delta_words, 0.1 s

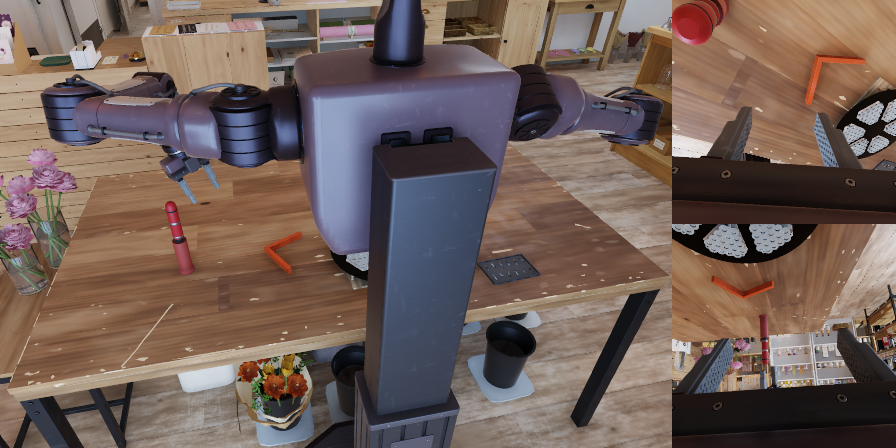R 189 603 1041, -75 65 -15, 20 0 -98, 100. L -347 613 1025, 28 96 5, 73 -25 64, 60. Base. Camera 1644, -1 58 82, 100 1 0

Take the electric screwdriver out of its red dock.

R up 1 away 1 tipaway 0 L left 46 down 3 away 11 tipaway 1 cw 14 tipleft 9 B500500500
